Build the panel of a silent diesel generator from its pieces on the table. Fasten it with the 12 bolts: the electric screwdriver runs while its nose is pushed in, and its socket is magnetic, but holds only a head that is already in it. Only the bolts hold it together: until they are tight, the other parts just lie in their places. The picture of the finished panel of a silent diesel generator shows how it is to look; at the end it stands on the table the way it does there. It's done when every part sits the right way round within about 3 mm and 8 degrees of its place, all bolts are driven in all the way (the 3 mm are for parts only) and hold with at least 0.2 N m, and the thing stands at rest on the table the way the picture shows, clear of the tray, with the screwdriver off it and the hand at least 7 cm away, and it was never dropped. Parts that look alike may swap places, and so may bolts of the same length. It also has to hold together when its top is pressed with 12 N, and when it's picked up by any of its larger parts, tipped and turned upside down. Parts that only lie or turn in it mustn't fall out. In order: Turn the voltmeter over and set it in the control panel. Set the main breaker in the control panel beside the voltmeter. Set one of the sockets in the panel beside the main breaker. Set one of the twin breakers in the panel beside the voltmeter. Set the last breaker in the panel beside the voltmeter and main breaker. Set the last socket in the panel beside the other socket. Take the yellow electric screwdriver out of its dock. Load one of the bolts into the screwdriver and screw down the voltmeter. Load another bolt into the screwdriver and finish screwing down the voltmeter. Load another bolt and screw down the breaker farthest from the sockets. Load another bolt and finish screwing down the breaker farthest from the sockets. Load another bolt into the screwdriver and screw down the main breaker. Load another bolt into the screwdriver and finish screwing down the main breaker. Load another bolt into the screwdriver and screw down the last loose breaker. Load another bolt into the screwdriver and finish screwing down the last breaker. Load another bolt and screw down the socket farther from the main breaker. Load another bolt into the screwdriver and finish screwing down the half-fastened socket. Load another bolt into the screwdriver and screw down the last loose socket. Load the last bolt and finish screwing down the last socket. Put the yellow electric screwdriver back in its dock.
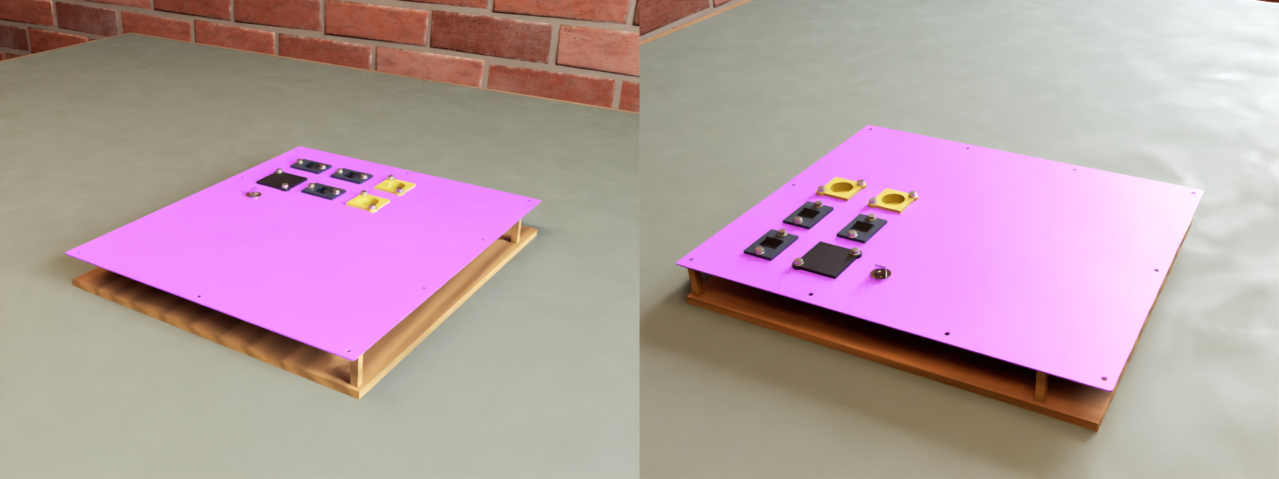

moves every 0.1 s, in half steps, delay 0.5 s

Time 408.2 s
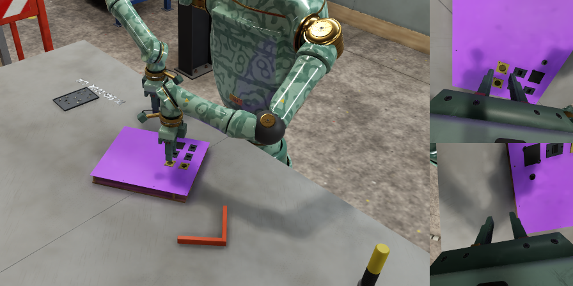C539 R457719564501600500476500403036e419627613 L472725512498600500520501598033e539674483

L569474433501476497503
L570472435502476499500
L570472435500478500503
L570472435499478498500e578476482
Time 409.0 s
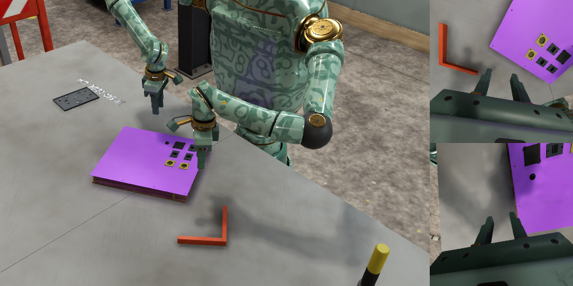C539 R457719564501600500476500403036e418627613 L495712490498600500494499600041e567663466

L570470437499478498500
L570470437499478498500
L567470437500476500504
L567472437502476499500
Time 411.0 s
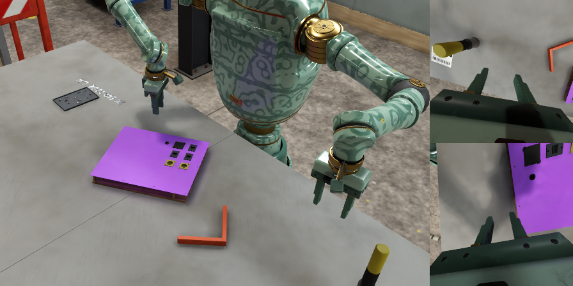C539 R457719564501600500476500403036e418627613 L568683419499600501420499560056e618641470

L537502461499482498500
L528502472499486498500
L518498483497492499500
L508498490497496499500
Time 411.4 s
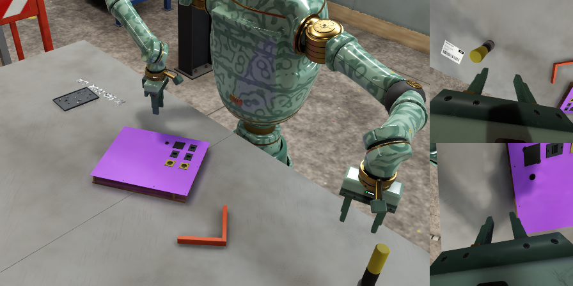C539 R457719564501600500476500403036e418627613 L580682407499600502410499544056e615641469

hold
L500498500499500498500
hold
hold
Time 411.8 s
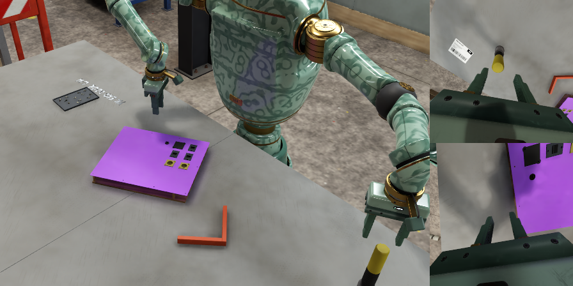C539 R457719564501600500476500403036e418627613 L591682397499600502404498528056e608641466

hold
hold
hold
hold
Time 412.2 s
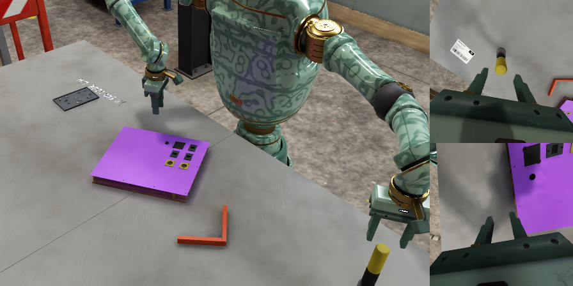C539 R457719564501600500476500403036e418627613 L592682396499600501404499527056e608640465

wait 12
L500502500500500500503
L500508500
L500518500500500500492
L502534499
L502546499500500500496
L500552500
L500554500
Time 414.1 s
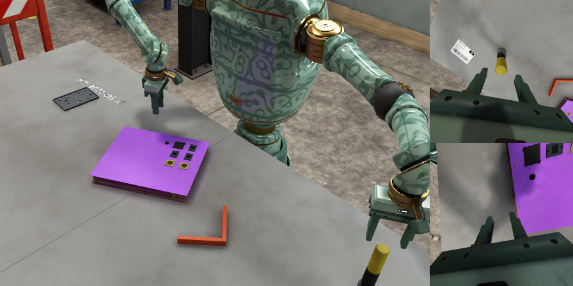C539 R457719564501600500476500403036e418627613 L592682396500600501404500527059e607640465

L501550502
L502544503
L501534502
L501526502500500500503
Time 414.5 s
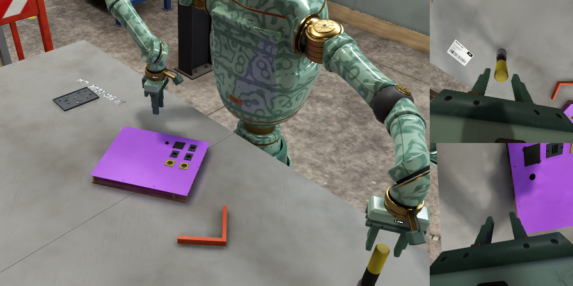C539 R457719564501600500476500403036e418627613 L592691396500600501404500527047e608643466

L500518500
L500512500500500500495
hold
hold
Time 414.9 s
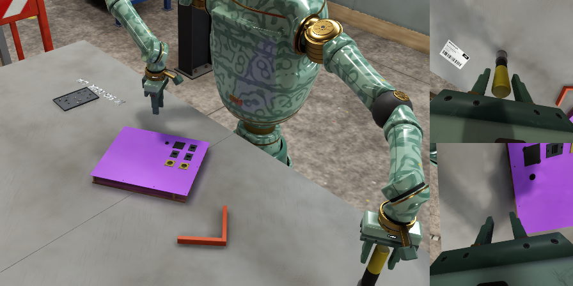C539 R457719564501600500476500403036e418627613 L592701396500600501404500527047e608647466

L501498502498500501460
L501498502498500501460
L503500501500500500490
L502500499500500500490
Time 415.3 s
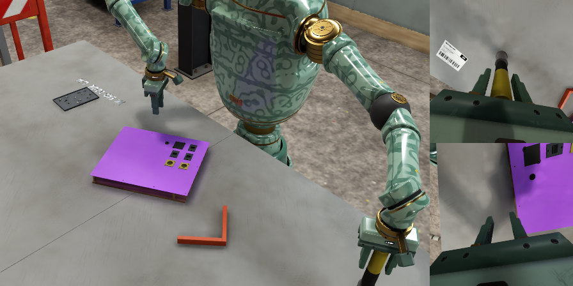C539 R457719564501600500476500403036e418627613 L592705396500600501404500527045e608648466

L500500500500500500490
hold
hold
hold
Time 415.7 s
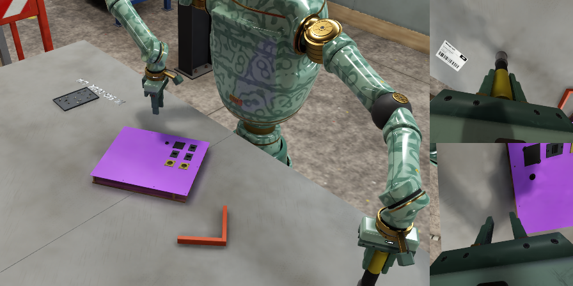C539 R457719564501600500476500403036e418627613 L592705396499600500404499527030e609648467

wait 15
L501492502
L501482502
L501462502
L501442502
L501432502
L501430502
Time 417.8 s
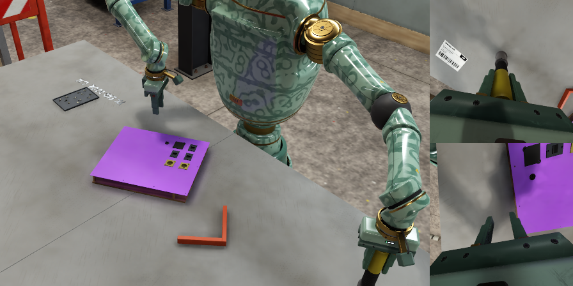C539 R457719564501600500476500403036e418627613 L592705396499600501404499527030e608648466

L501432502
L501434502
L501442502
L498452501
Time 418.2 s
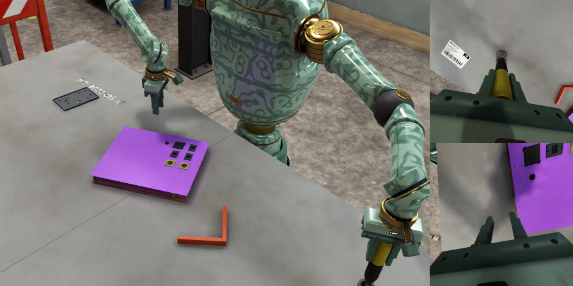C539 R457719564501600500476500403036e418627613 L592696396499600501404499527030e609646466

L498468501
L498478501
L500488500
hold
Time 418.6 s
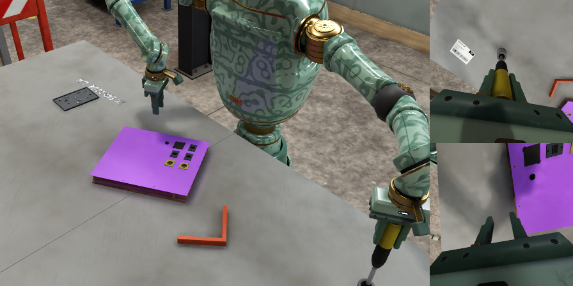C539 R457719564501600500476500403036e418627613 L592684396499600501404499527030e608641466

hold
hold
L501496502
hold
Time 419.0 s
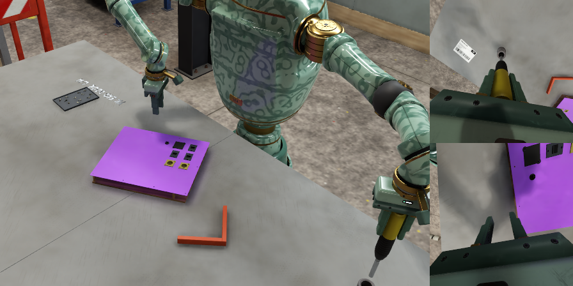C539 R457719564501600500476500403036e418627613 L592676396499600501404499527030e606639465

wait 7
B500493500
B500479500
B500466500
B500458500
B500458501
B499467501
B499481500
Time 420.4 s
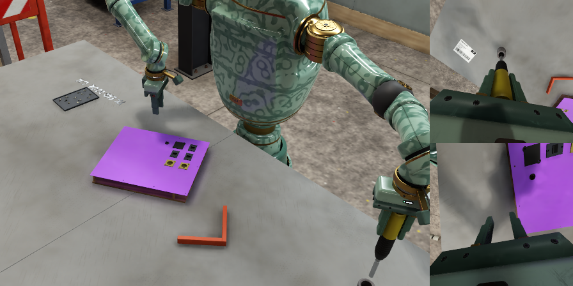C539 R457719564501600500476500403036e418627614 L592676396499600501404499527030e605639466

hold
hold
hold
hold
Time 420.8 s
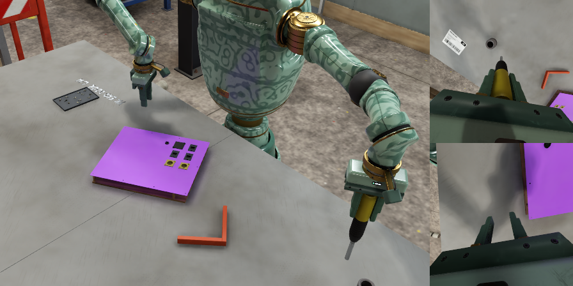C539 R446719575501600500476500403036e406627625 L581676407500600500404499527030e594639477

hold
hold
hold
hold
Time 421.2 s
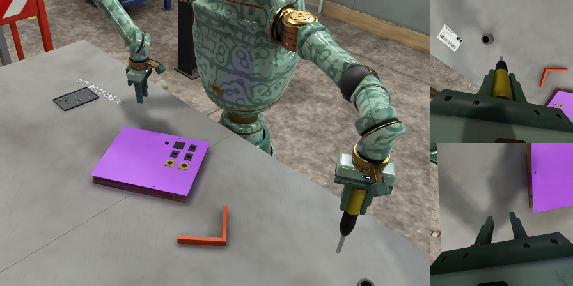C539 R442719580501600500476500403036e403627629 L577676412499600501404499526030e591639481

hold
hold
hold
hold
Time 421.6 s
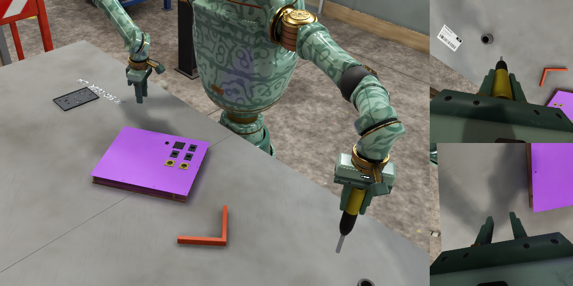C539 R441719580501600500476500403036e403627629 L577676412499600501404499527030e591639481

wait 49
L499496503
R491500505500498500500 L492496507
R483502510500496500497e495510526 L483496515
R467504519500494500507e492522549 L465496530500502500500
R452504529500490500506e493520562 L448496545
R438508537498488501500e496522575 L436498557500502500500
R429510540498486501504e500526582 L426498563501504502500
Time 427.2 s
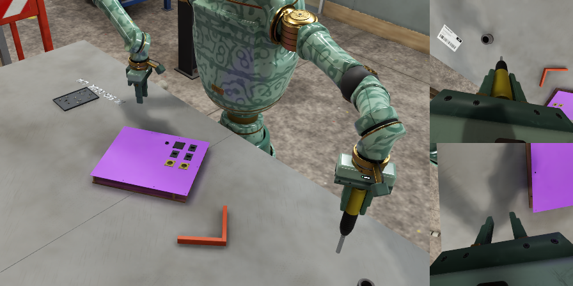C539 R442719580501600500476500403036e403627629 L577676412499600501404499527030e591639481

R422510544501484502500e505528583 L421498566
R420508545501484502496 L419496567503504501500
R420510545501484502500e515512563 L420498569
R419510544501484502497 L420500569501502502500
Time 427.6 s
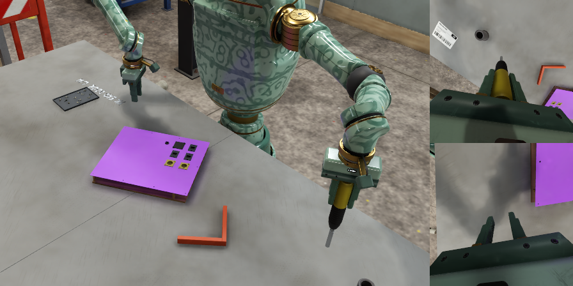C539 R435720584501600500481500402031e402630638 L570676418500600500404500527030e596640483

R418510546501484502500 L422502568501504502500
R418512546499484503496 L422502565
R419510544499484503500e512510535 L421498563500504500500
R421510543501484502497e510518529 L421498563
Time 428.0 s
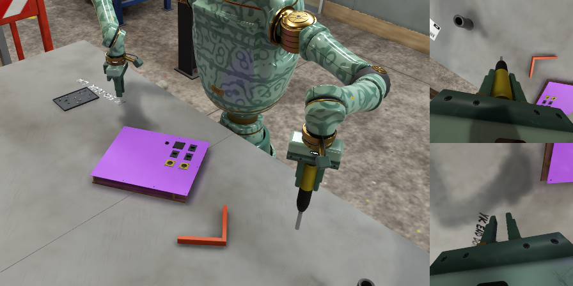C539 R418722593501600499492500400021e403635656 L553676432500600500405500530030e599641484

R430512542500486500500 L423498562501504502500
R441514538501490502500 L421496563
R460522526501492502500 L423498562500502500500
R477532516 L423498562500504500500
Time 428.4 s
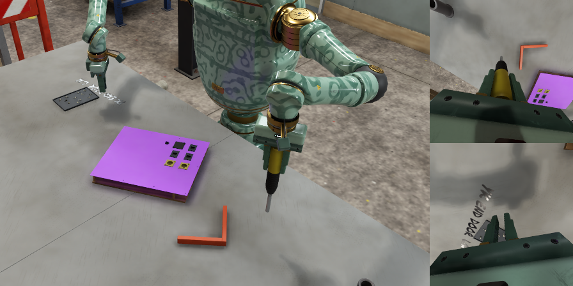C539 R400724602500600499505499400014e406637667 L536677446500600501405499532030e596640483

R490540506 L424498564
R498540504 L423496567501504502500
R499530503498498501500 L425496566
R500518500 L425496566500502500500e424500497
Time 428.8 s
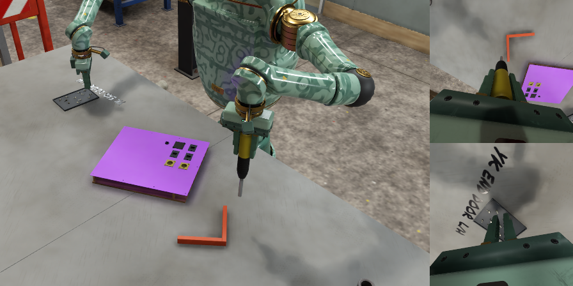C539 R385727611500600500515500401011e408639671 L519677460499600501406499534030e587641480

L424496564500504500500
L425498561
L425498561501504502500
L425498561
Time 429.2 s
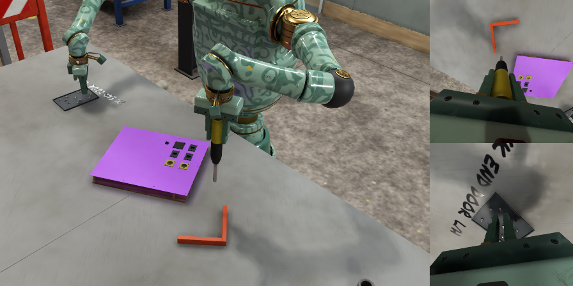C539 R381735613500600500517500401011e407642669 L502677474500600501407499536030e573640477

L425498558e418500519
L430498554498502501500
L441498545500504500500
L456496536
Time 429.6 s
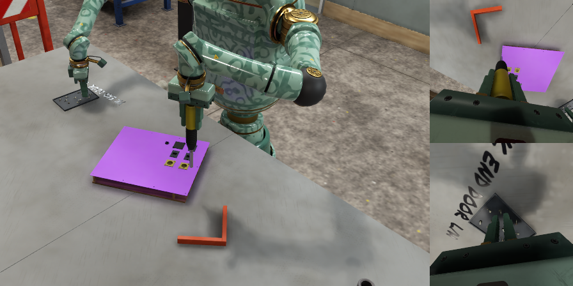C539 R381738613500600499518499402011e406643668 L485677487500600501408500538030e556639477

L472498524
L483498515
hold
R501500502
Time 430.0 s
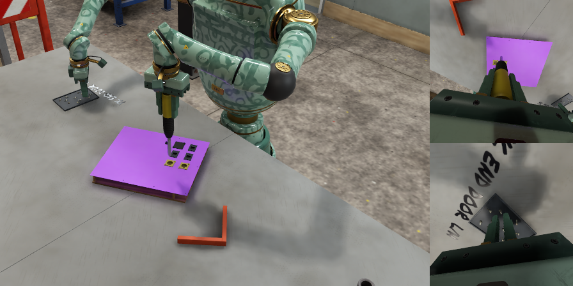C539 R381738613500600499518499402011e406643669 L469678500500600501408500540030e538638481

hold
L501498502
hold
hold
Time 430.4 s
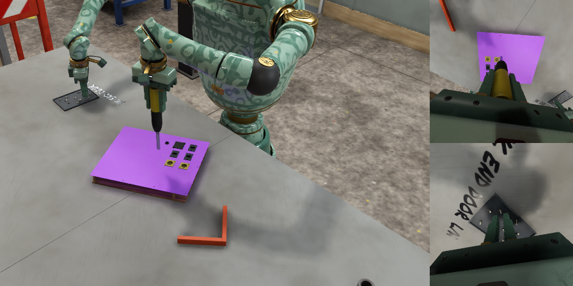C539 R381738613500600499518499402011e406643669 L462678506500600501409500541030e530637485

hold
hold
hold
hold
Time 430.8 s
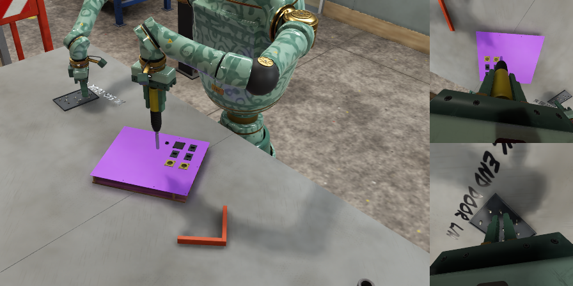C539 R381738613500600499518499402011e406643669 L461678506500600501409499541030e530637485

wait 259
R500500500
R500506500500502500500
R500510500
R500510500500502500500
R500510500
R501508502
R501508502
R501508502
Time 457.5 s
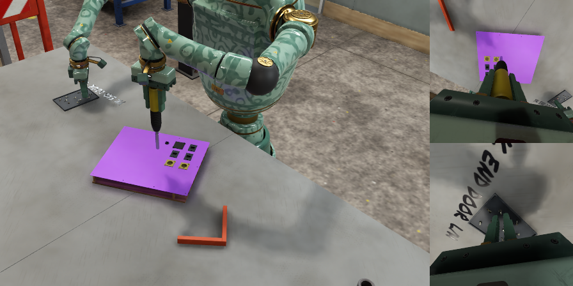C539 R381739613500600499517499401011e406644668 L461678506500600501409500541030e530637485

R500506500
R501498502
hold
R500500500
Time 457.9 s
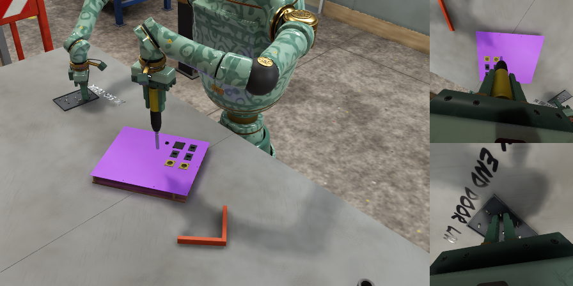C539 R381741613500600499516499401011e406645667 L461678506500600501409500541030e530637485

hold
hold
hold
hold
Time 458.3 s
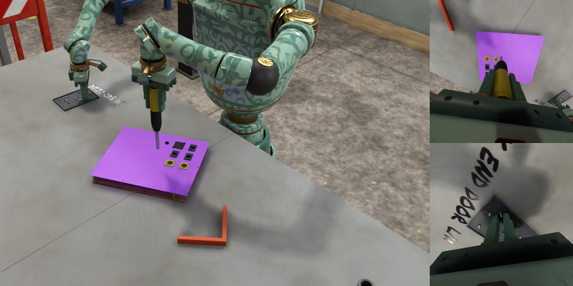C539 R381742613500600499516499401011e406645667 L461678506500600501409499541030e530637485

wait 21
R501498502500500500489
hold
R502500499
hold
hold
hold
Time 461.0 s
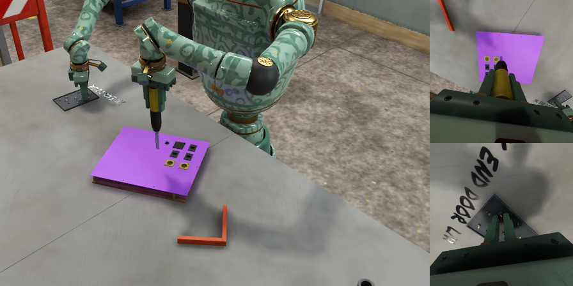C539 R381742613500600499516499401011e406645667 L461678506500600501409500541030e530637485

hold
hold
hold
hold
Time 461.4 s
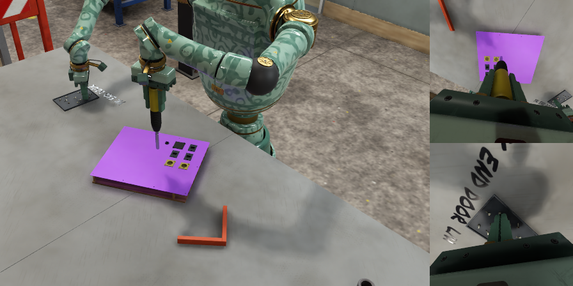C539 R381742613500600499516499401002e406645667 L461678506500600501409500541030e530637485

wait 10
R501492502 L500498504
R501482502 L498502508500498500500
R502468499 L497506514
R502454496 L498510520500496500500
R510450489500502496500 L500508519500496500500
R517454478497506490500 L498504513
R529466459492510486500 L499502505500498500500
R544478441489512478500
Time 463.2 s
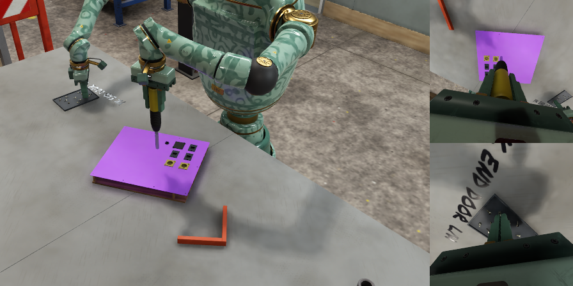C539 R381739613500600499516499401002e406644668 L461679507500600501408500540030e529637485

R555488428486514473500
R561494419486516469500
R564496415485516467500
R564498415485516467500 L501496502
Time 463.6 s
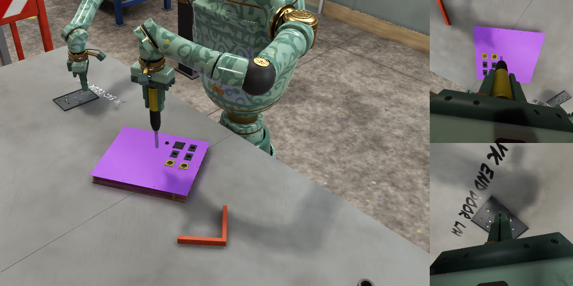C539 R383730610503600498514498401002e407641670 L460680510500600501408500539030e528638486

R564496415487516466500e491520454
R562494416487516466500
R561492415489516467500
R563492414489516467500
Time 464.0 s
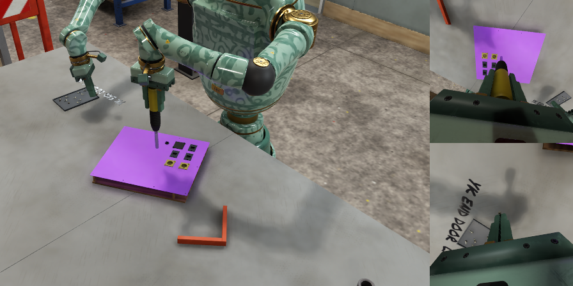C539 R394727596521597488502488401002e405643663 L460681510500600501407500538030e528638486

R564490415488514465500
R565490417490514464500
R563492418493514465500
R563492418493512465500e513540443
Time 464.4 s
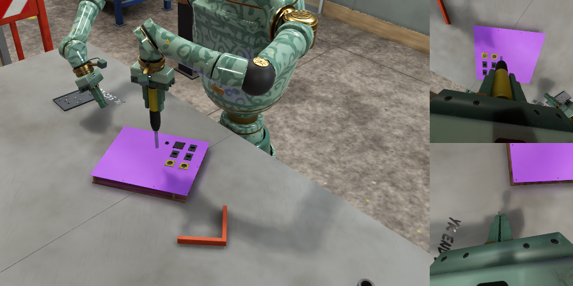C539 R408726577542587476486480403002e403647653 L460681511500600501408500538030e528638486

R561492419492512463500
R560494420494512462500
R559494419495510464500
R557490417495508464500
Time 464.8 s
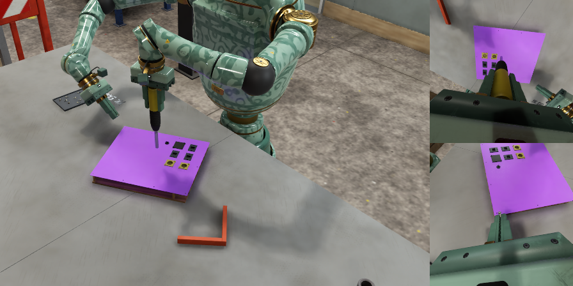C539 R423724556562570464469480407002e403655642 L460681511500600501408500538030e528638486

R557490420495508464500
R556492422496508465500
R553496433498506473500
R550502447499504482500
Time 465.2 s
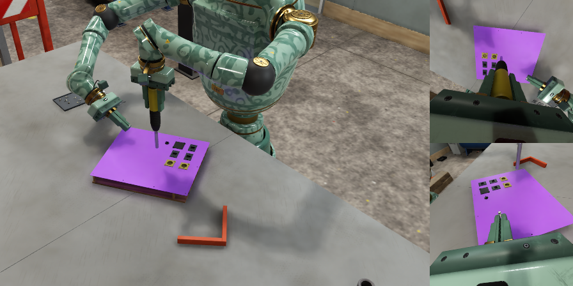C539 R436723539576549457457487411002e407665629 L460681511500600501408500538030e528638486

R545506462499502491500
R542512473
R533510481500502500500
R523506488
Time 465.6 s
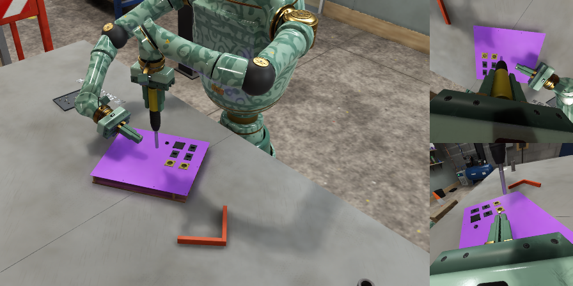C539 R448721522584526452451497413002e416675614 L460681510500600501408500538030e528638486

R511504496
R504502500
hold
hold
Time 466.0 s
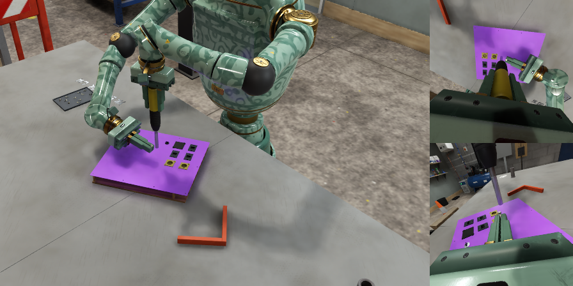C539 R457722514585521451450500413002e424680605 L460681510500600501408500538030e528638486

hold
hold
hold
hold
hold
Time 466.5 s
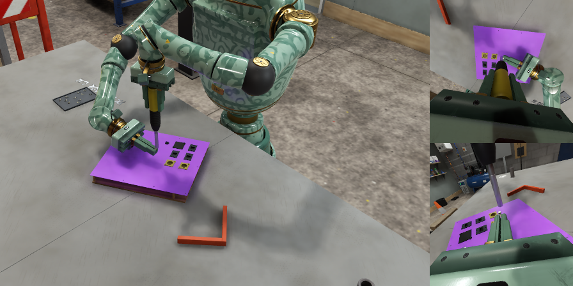C539 R460723512584521450449500414002e425681604 L460681510500600501408500538030e528638486

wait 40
L499498503
L497500507
L497502511
L497502511
L496502509
L497504507
L499506503
L500504500
R503496501 L502504499
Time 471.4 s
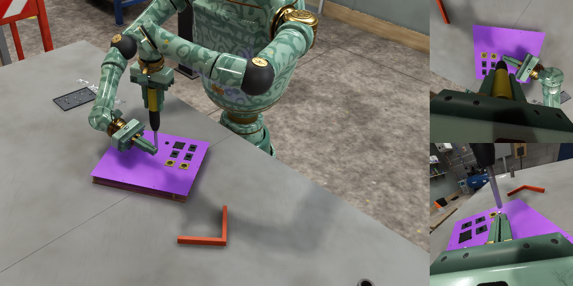C539 R460723513584521450449500414002e425681604 L460681511500600501407500538030e527638486

R501498502 L501496502
hold
hold
hold
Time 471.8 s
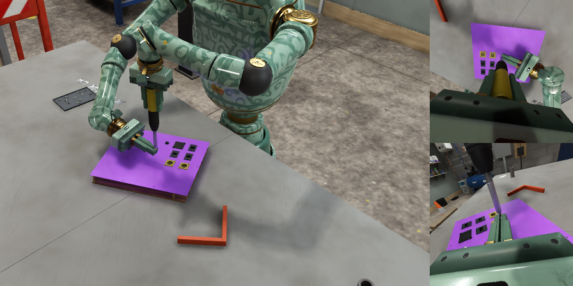C539 R459723513584521450449500414002e425681604 L459683513500600501408500538030e526639487

hold
hold
hold
hold
